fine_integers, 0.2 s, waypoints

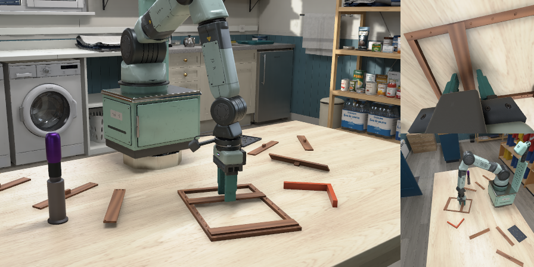R 428 -41 786, 0 0 -100, 93 -36 0, 44. Camera 1345 -840 1243, -77 59 -24, 61 79 1
42768,-4101,78604,-25878,-17757,38,4373

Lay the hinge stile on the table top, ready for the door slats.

42713,-4055,77604,-25807,-17883,37,4373
